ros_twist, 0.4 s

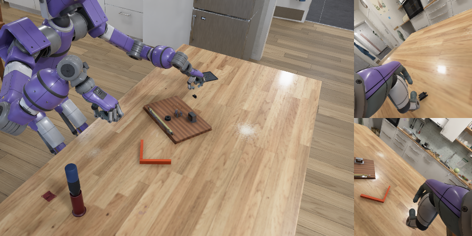R 514 -285 1037, 0 0 -100, 98 18 0, 10, tips 17 29 107, 18 65 108, 7 43 75, -10 40 66. L 595 408 813, 3 5 -100, -57 -82 -6, 11, tips 17 -28 106, 17 -66 108, 6 -44 74, -10 -40 66. Base. Camera 1028 -965 1717, -28 74 -62, 91 41 8

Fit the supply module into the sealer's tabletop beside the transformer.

right_twist: {linear: {x: 0.000, y: 0.000, z: 0.000}, angular: {x: 0.00, y: 0.00, z: 0.00}}
right_gripper: {position: 0.009}
right_thumb: {thumb_x: 0.000, thumb_y: 0.000, thumb_z: 0.000}
right_index: {index_x: 0.000, index_y: 0.000, index_z: 0.000}
right_middle: {middle_x: 0.000, middle_y: 0.000, middle_z: 0.000}
right_ring: {ring_x: 0.000, ring_y: 0.000, ring_z: 0.000}
left_twist: {linear: {x: -0.003, y: 0.000, z: -0.090}, angular: {x: 0.00, y: 0.00, z: 0.08}}
left_gripper: {position: 0.012}
left_thumb: {thumb_x: 0.000, thumb_y: 0.000, thumb_z: 0.000}
left_index: {index_x: 0.000, index_y: 0.000, index_z: 0.000}
left_middle: {middle_x: 0.000, middle_y: 0.000, middle_z: 0.000}
left_ring: {ring_x: 0.000, ring_y: 0.000, ring_z: 0.000}
cmd_vel: {linear: {x: 0.000, y: 0.000}, angular: {z: 0.000}}
